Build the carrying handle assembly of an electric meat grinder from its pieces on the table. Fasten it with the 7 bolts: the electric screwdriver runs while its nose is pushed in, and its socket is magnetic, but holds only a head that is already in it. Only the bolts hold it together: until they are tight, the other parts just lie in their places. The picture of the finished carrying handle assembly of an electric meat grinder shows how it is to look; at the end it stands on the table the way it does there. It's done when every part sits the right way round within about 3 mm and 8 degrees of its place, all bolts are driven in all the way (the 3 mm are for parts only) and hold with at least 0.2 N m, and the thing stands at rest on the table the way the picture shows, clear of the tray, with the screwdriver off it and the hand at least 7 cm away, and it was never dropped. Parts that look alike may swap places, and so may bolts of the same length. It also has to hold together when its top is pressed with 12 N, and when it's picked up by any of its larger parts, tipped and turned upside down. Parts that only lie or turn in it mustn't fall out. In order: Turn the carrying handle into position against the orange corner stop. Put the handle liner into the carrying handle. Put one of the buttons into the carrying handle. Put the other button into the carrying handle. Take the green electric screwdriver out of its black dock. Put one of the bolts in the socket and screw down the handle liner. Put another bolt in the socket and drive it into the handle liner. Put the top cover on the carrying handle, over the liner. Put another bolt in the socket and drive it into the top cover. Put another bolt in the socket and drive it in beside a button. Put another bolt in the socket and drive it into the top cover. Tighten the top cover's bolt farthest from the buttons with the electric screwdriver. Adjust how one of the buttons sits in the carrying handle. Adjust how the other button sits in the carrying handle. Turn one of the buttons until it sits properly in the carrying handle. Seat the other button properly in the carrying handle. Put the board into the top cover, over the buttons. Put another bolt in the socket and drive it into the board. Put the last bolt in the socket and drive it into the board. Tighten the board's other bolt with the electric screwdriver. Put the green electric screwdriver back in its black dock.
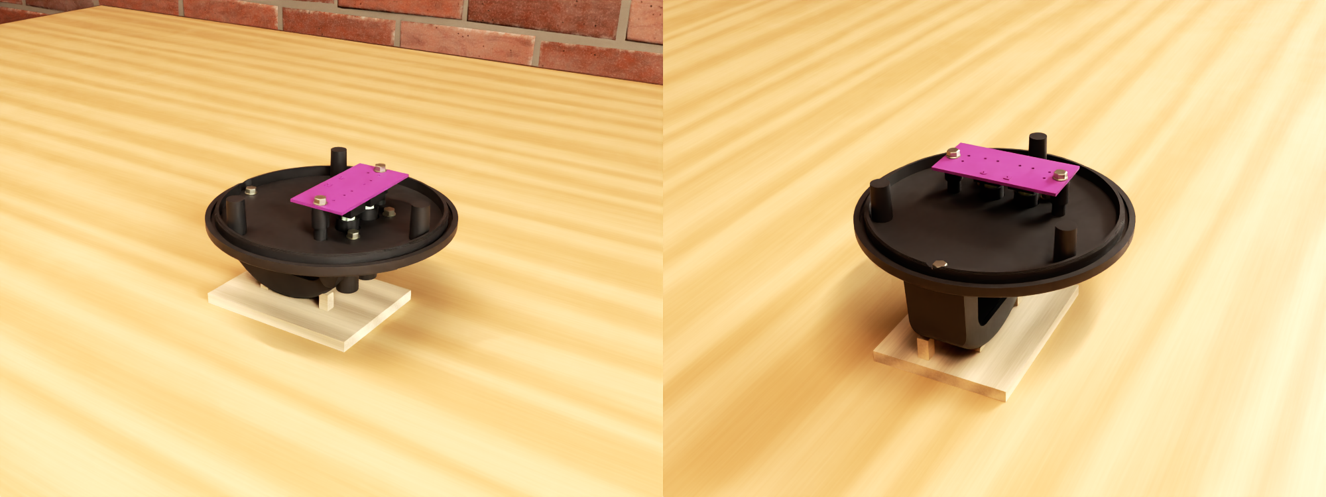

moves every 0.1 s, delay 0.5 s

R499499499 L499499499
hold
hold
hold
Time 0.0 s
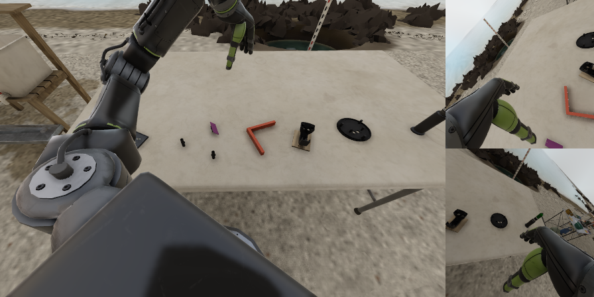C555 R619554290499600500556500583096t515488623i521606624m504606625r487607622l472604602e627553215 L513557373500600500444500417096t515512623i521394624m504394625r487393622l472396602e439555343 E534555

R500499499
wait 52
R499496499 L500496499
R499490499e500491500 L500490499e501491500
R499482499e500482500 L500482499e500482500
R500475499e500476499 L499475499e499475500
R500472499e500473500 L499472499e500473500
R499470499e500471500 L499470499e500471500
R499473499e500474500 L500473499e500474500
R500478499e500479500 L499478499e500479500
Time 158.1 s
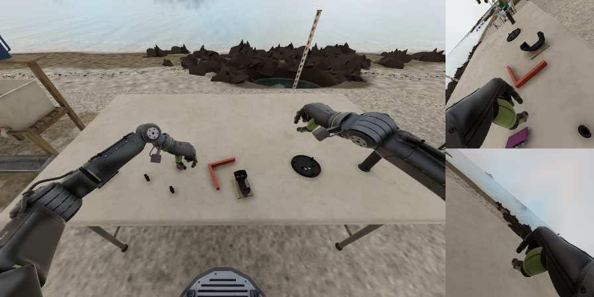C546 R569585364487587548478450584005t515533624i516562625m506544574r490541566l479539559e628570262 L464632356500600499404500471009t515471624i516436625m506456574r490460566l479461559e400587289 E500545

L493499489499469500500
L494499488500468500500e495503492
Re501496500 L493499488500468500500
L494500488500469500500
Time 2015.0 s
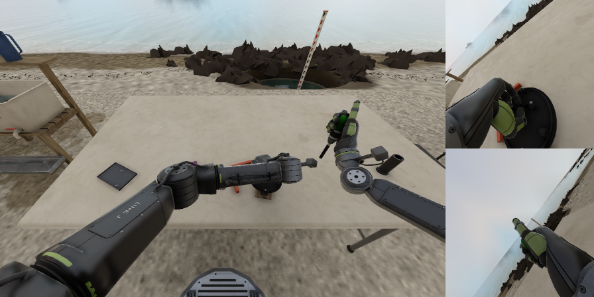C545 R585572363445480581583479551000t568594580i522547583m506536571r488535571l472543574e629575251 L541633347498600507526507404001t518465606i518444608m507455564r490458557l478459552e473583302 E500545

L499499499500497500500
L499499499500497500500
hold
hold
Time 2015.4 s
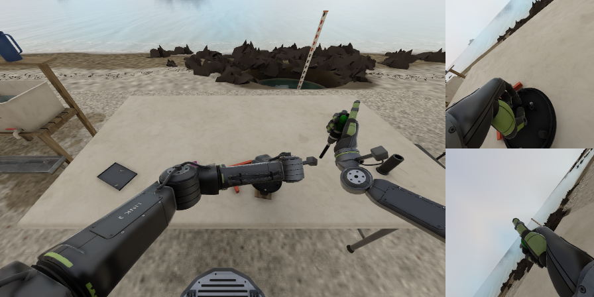C545 R585572363445480581583479551000t568594580i522547583m506536571r488535571l472543574e629575251 L541633346498600506530507405001t518465606i518444608m507455564r490458557l478459552e474583302 E500545

hold
hold
hold
hold
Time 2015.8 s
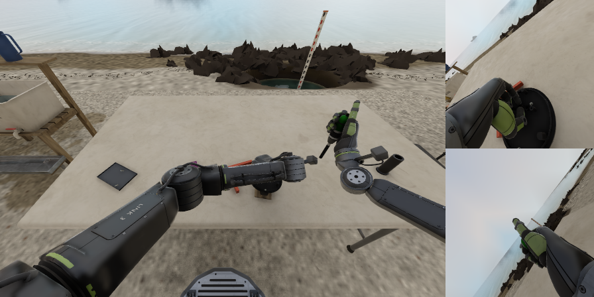C545 R585572363445480581583479551000t568594580i522547583m506536571r488535571l472543574e628575251 L541633347497600506534507406001t518465606i518444608m507455564r490458557l478459552e476583301 E500545

hold
hold
Li501504498
hold
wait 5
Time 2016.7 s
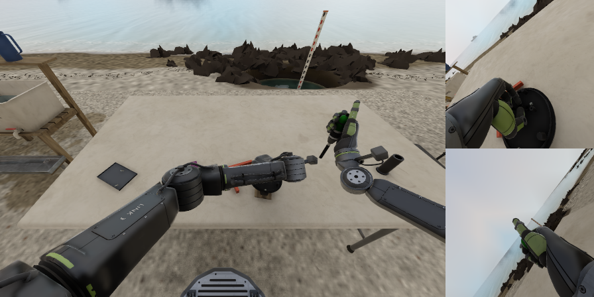C545 R585572363445480581583479551000t568594580i522547583m506536571r488535571l472543574e628575251 L541633347497600506534507406001t518465606i519444608m507455564r490458557l478459552e476583301 E500545

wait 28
L499499499
hold
hold
L499499499
hold
hold
hold
hold
hold
hold
Lt501497499
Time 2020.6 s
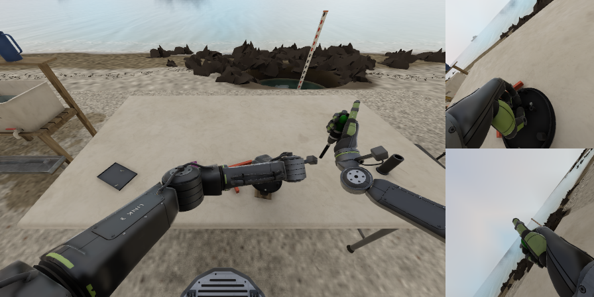C545 R585572363445480581583479551000t568594580i522547583m506536571r488535571l472543574e628575251 L541633347497600506534507406001t518465606i519444608m507455564r490458557l478459552e476583301 E500545

Lt500499499i500502499
Lt500501500i500499500
Lt500503500i500497500
Lt500504501i500496500
Lt500501500i499495500m500501503r500500502l500500502
Lm500501506r500500504l500500503
Lt500499500m500500506r500501503l500501503
Lm500500506l500500503
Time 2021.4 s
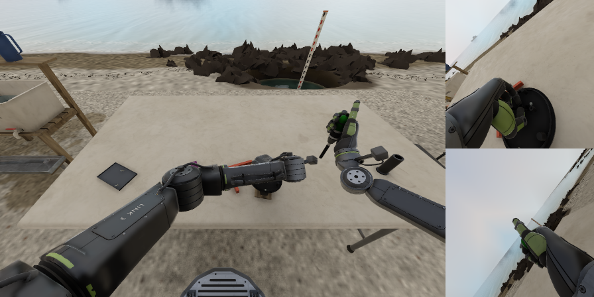C545 R585572363445480581583479551000t568594580i522547583m506536571r488535571l472543574e628575251 L541633347497600506534507406001t518466606i519443608m507455564r490458557l478459552e476583301 E500545

Lr500500502l501502504
Lr500500502
Lm499500502l501501503
Lr500500502
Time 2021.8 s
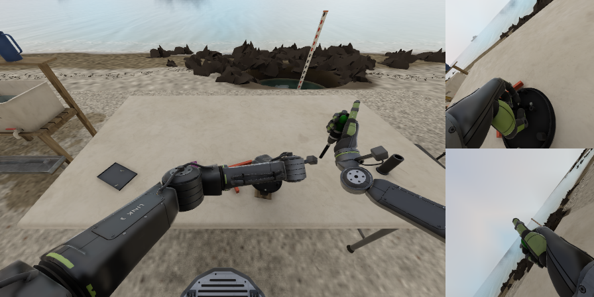C545 R585572363445480581583479551000t568594580i522547583m506536571r488535571l472543574e628575251 L541633347497600506534507406005t518468606i518438608m507456569r490458560l478459554e476583301 E500545

Lm500500501l500500501
Lr500500502
hold
hold
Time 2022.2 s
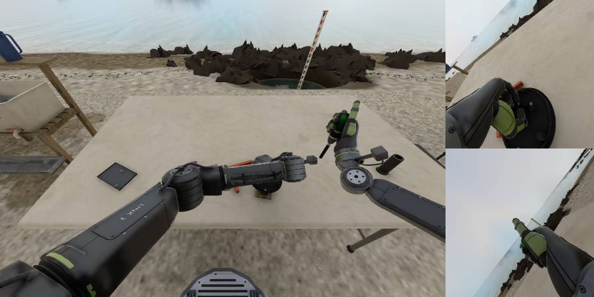C545 R585572363445480581583479551000t568594580i522547583m506536571r488535571l472543574e628575251 L541633347497600506534507406006t518468607i518438608m506456574r490459563l479461559e476583301 E500545

Lr500501501
L499497499e501496502
L499496499501502500500
L498496499500507500500
L498496499500512500500
L498498499500516499500
L499499499500517499500
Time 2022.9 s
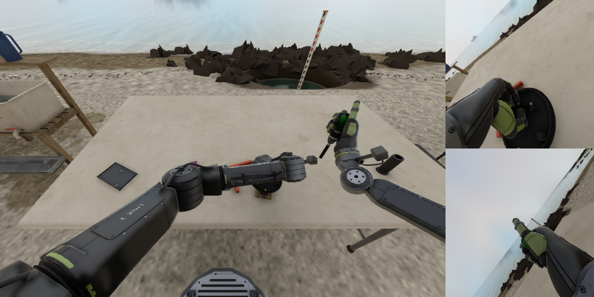C545 R585572363445480581583479551000t568594580i522547583m506536571r488535571l472543574e629575251 L541633347497600506534507406006t518468607i518438608m506457574r490460566l479461560e475582301 E500545

L499499499500515500500
L500499499500511500500
hold
hold
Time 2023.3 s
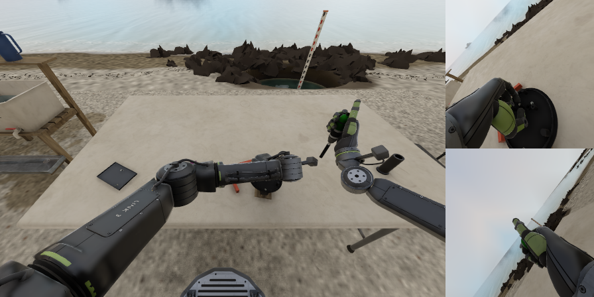C545 R585571363445480581583478551000t568594580i522547583m506536571r488535571l472543574e628575251 L541631347499600507518507402006t518468607i518438608m506457574r490460566l479461560e470582304 E500545

hold
hold
hold
hold
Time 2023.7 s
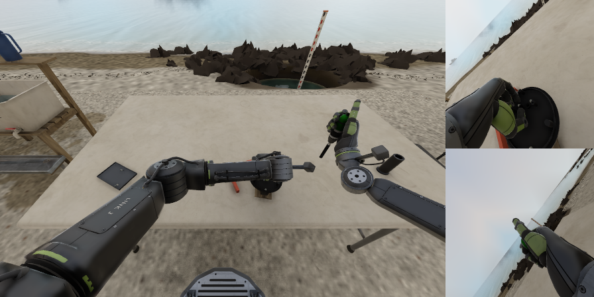C545 R585571363445480581583479551000t568594580i522547583m506536571r488535571l472543574e629575251 L541632347500600507502507400006t518468607i518438608m506457574r490460566l479461560e465582305 E500545

hold
hold
hold
hold
hold
L499498499
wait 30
L499499498
L499500498
L499501499
L499501499
L499501499
hold
L499500499
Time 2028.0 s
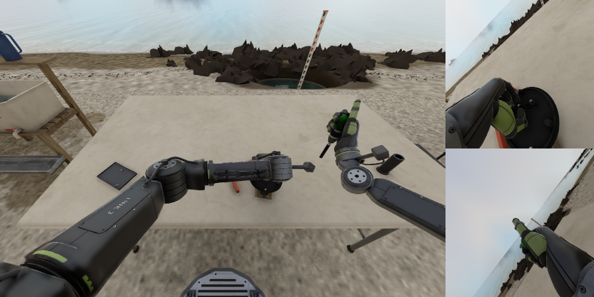C545 R585571363445480581583479551000t568594580i522547583m506536571r488535571l472543574e629575251 L541632346500600507502507400006t518468607i518438608m506457574r490460566l479461560e465582305 E500545

L500500499
hold
L499499499
hold
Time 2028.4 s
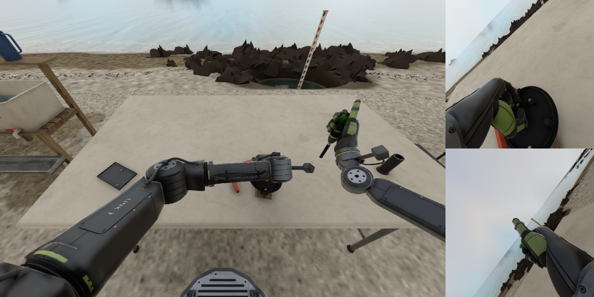C545 R585571363445480581583479551000t568594580i522547583m506536571r488535571l472543574e629575251 L541633346500600507502507400006t518468607i518438608m506457574r490460566l479461560e465583305 E500545

hold
hold
hold
hold
